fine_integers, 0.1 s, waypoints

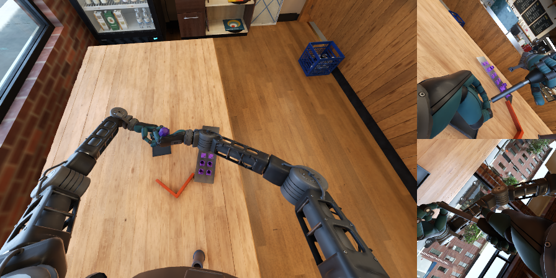R 473 262 213, 56 81 14, -83 55 11, 0, tips 66 95 79, 21 30 72, 5 27 64, -12 29 62. L 456 286 68, -78 -58 -24, -63 72 29, 0, tips 19 -39 106, 20 -51 108, 7 -45 63, -10 -43 56. Base. Head 7 66. Camera 219 7 711, 41 5 -91, 12 -99 0
47250,26220,21331,-6199,13613,8776,0,6649,9503,7858,2106,3015,7249,494,2742,6400,-1176,2863,6205,45565,28634,6779,8236,-16217,2403,0,1876,-3881,10608,1953,-5104,10785,654,-4535,6314,-993,-4301,5595,0,0,0,1225,11442

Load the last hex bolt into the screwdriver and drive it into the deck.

47319,26165,21450,-6216,13656,8766,0,6442,9567,7944,2124,3003,6718,490,3008,6045,-1174,3196,5681,45481,28616,6706,8254,-16180,2434,0,2008,-4392,10315,2019,-4517,10401,654,-4432,6455,-990,-4288,5639,3,-7,1,1116,11445
